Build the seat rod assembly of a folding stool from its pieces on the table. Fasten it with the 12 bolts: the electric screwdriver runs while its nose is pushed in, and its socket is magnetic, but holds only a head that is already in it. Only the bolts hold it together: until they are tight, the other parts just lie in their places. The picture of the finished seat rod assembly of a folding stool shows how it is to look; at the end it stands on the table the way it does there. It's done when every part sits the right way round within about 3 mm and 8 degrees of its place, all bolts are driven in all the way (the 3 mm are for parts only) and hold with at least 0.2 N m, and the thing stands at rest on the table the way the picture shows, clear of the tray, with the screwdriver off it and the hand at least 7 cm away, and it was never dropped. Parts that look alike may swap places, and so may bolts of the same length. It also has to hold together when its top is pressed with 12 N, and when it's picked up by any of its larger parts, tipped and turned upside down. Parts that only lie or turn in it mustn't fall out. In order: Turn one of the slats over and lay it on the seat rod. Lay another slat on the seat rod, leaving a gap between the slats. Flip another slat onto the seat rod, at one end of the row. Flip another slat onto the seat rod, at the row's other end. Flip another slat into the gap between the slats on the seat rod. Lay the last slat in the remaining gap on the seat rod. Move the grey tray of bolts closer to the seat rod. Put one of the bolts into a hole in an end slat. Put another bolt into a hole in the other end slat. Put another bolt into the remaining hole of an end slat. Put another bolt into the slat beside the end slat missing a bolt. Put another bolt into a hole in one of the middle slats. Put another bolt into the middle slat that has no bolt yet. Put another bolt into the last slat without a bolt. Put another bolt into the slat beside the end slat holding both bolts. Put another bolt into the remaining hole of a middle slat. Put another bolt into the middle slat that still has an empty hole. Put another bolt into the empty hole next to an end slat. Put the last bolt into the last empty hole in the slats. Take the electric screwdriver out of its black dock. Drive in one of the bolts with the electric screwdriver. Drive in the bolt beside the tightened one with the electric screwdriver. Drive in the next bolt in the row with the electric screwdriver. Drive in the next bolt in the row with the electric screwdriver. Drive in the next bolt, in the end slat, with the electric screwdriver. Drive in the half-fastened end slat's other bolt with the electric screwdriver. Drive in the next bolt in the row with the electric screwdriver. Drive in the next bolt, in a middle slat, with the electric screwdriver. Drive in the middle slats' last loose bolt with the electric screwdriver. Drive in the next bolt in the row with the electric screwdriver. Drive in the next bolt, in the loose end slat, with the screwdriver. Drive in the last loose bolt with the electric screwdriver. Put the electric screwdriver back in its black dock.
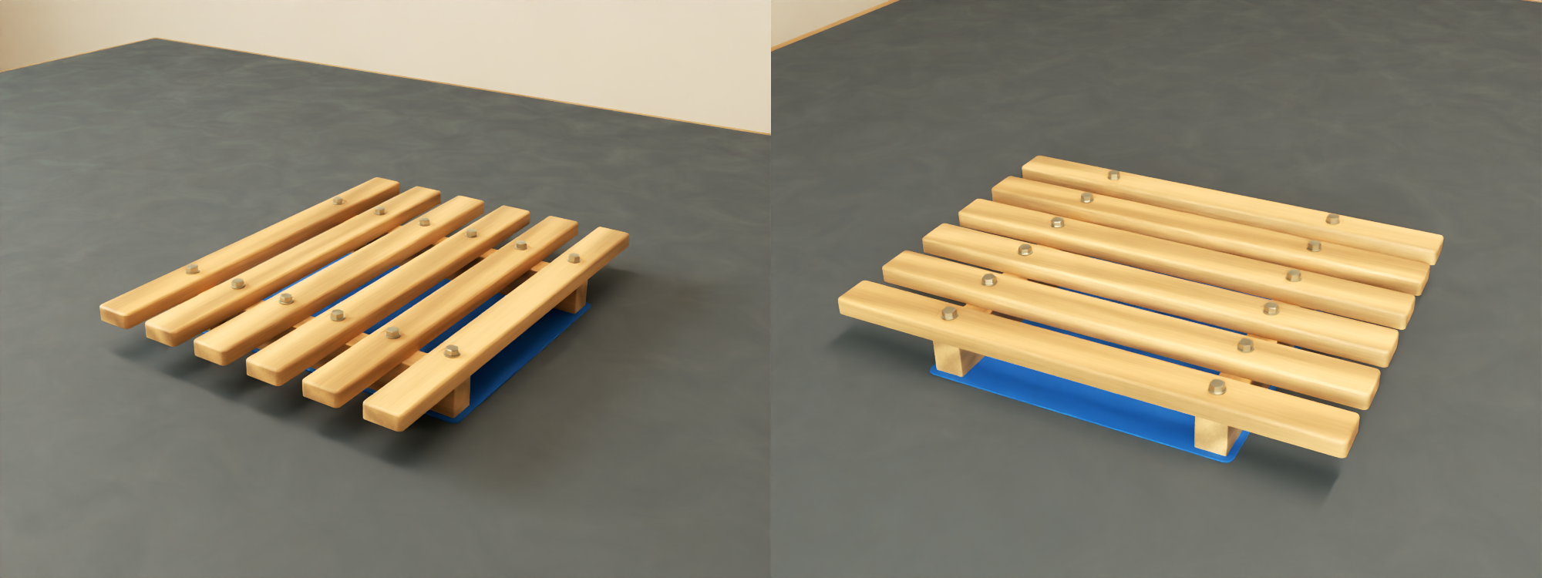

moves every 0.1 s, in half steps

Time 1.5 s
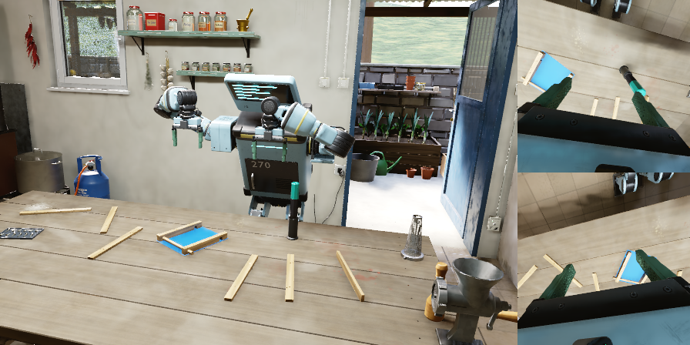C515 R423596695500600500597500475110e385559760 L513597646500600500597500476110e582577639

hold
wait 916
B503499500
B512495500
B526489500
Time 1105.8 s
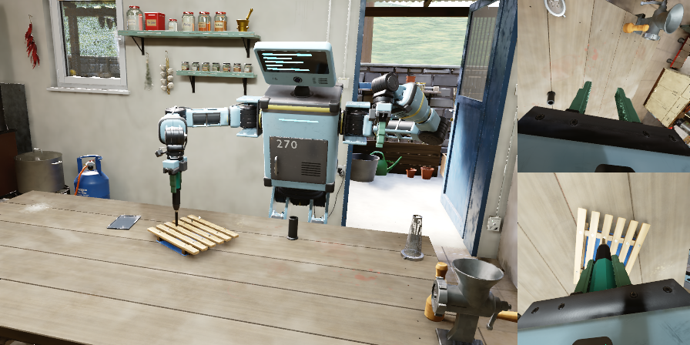C515 R421628631499600499531502595029e408566707 L605568587490591459478458412044e670560634

hold
hold
hold
hold
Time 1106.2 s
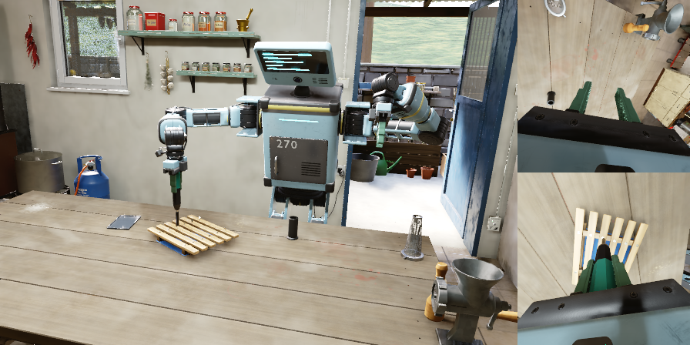C515 R422628631500600500531500595029e408566707 L605568587490591459478458412044e670560634

hold
hold
hold
hold
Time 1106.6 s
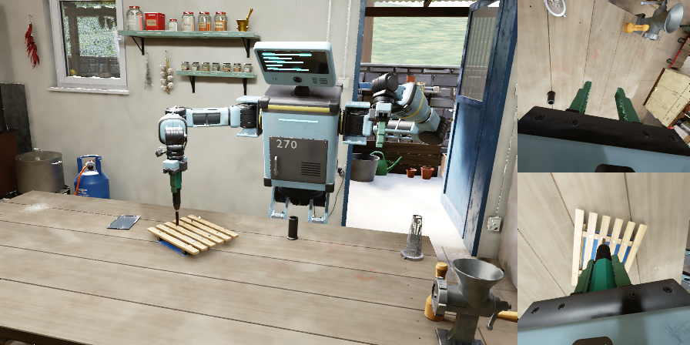C515 R422628631500600500531499595029e408566707 L605568587490591459478458412044e670560634

hold
hold
hold
hold
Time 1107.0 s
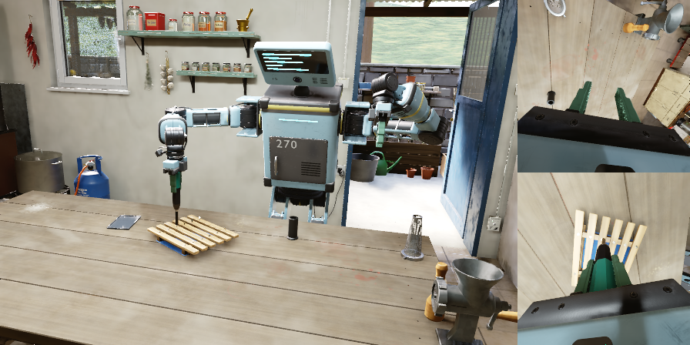C515 R422628632501600501531498595029e408566706 L605568587490591459478458412044e670560634

R496518499
R496516503
hold
hold
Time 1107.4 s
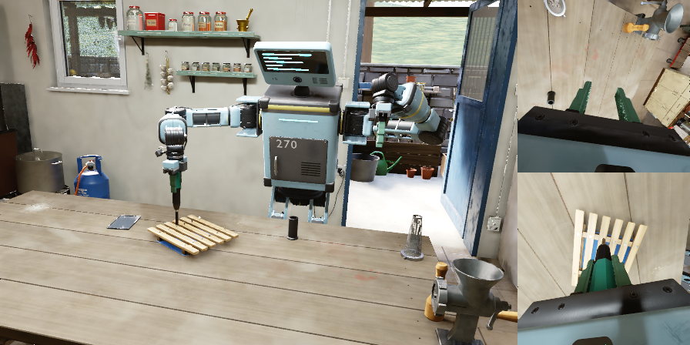C515 R422628632501600501531499595029e408566706 L605568587490591459478458412044e670560634

hold
R499516504
hold
hold
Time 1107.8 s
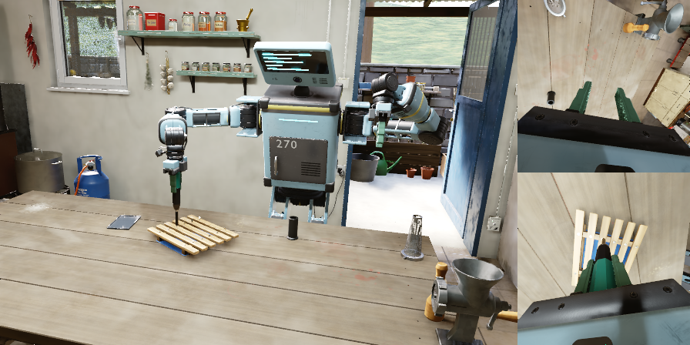C515 R422628632500600501531499595029e408566707 L605568587490591459478458412044e670560634

hold
hold
hold
hold
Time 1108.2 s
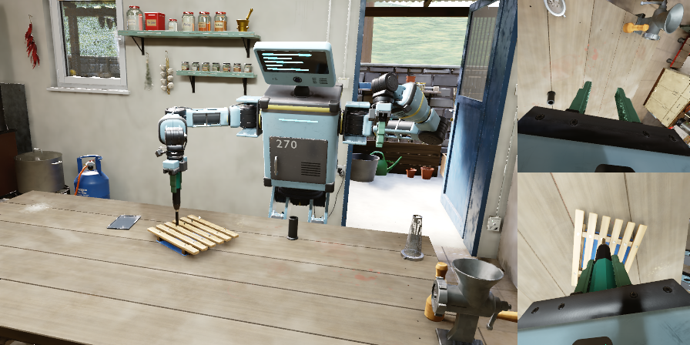C515 R422628632501600501531499595029e408566706 L605568587490591459478458412044e670560634

hold
hold
hold
hold
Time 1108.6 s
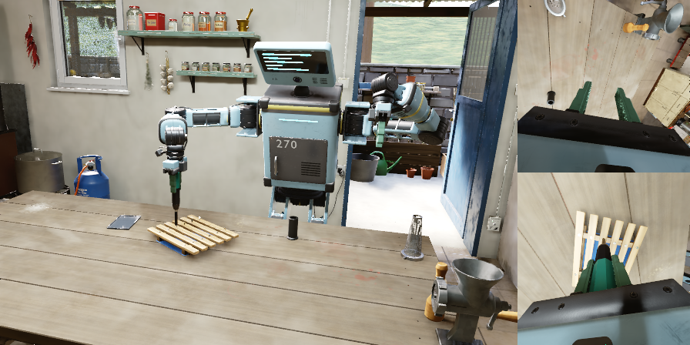C515 R421628632500600502531499595029e408566706 L605568587490591459478458412044e670560634

hold
hold
hold
hold
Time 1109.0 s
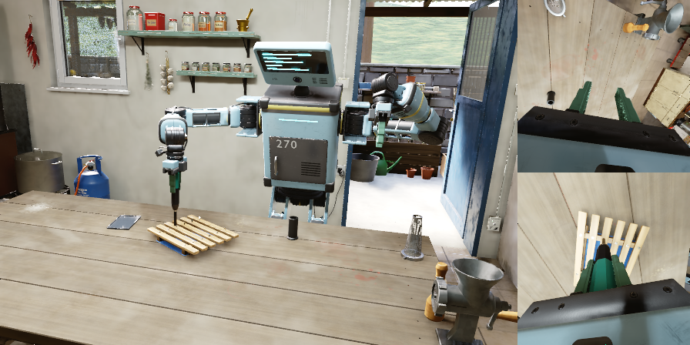C515 R421628632498600501531500595029e408566707 L605568587490591459478458412044e670560634

hold
hold
hold
hold
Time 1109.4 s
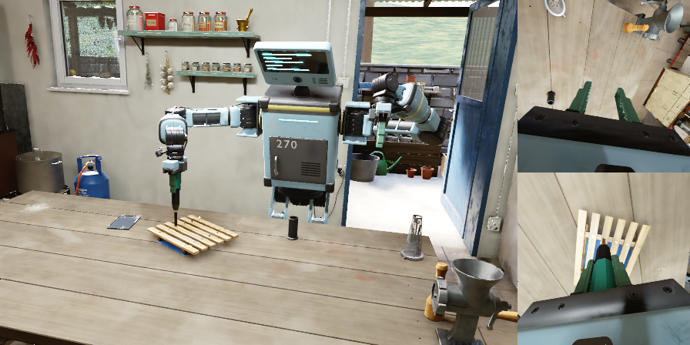C515 R421628631498600500531501595029e408566707 L605568587490591459478458412044e670560634

hold
hold
hold
hold
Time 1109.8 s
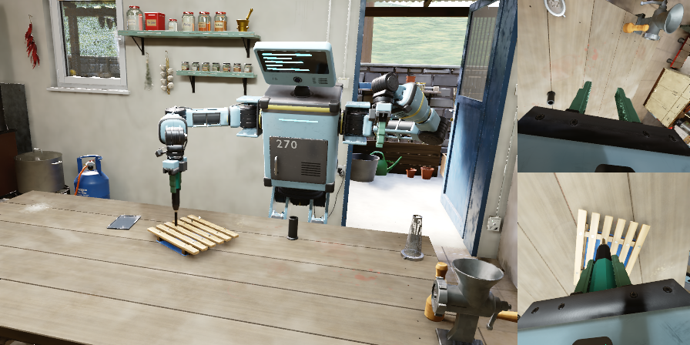C515 R421628631498600500531501595029e408566707 L605568587490591459478458412044e670560634

hold
hold
hold
hold
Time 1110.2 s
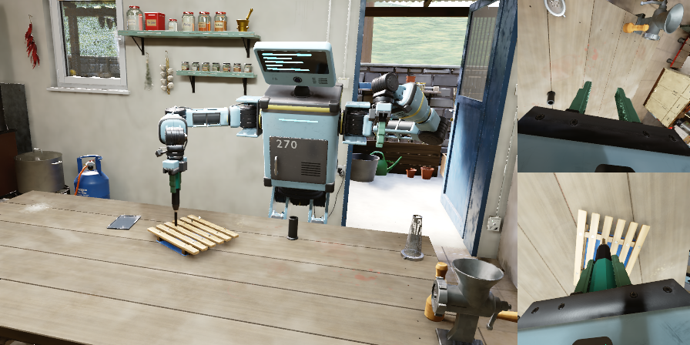C515 R421628631498600500531500595029e408566707 L605568587490591459478458412044e670560634

hold
hold
hold
hold
